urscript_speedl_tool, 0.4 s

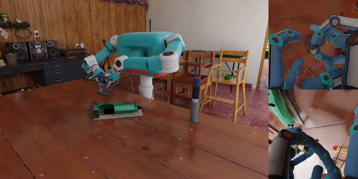R -198 341 1196, 54 70 -47, 66 1 75, 0, tips 0 -5 111, 85 0 118, 0 7 111, -76 0 122. L -186 324 1188, -52 71 47, -85 -49 -20, 58, tips 0 36 123, 36 0 123, 0 -36 124, -36 0 124. Base. Camera 1216, -1 30 95, 100 2 0

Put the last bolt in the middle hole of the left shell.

speedl(in_tool([0.000, 0.000, 0.000, 0.00, 0.00, 0.00]), a=5) # right
rq_move(255) # right
set_thumb([0.000, 0.000, 0.000]) # right
set_index([0.000, 0.000, 0.000]) # right
set_middle([0.000, 0.000, 0.000]) # right
set_ring([0.000, 0.000, 0.000]) # right
speedl(in_tool([-0.001, 0.001, 0.007, 0.00, 0.00, 0.00]), a=5) # left
rq_move(144) # left
set_thumb([0.000, -0.005, 0.000]) # left
set_index([-0.006, 0.000, 0.000]) # left
set_middle([0.000, 0.008, 0.000]) # left
set_ring([0.008, 0.000, 0.000]) # left
set_base([0.000, 0.000, 0.000])
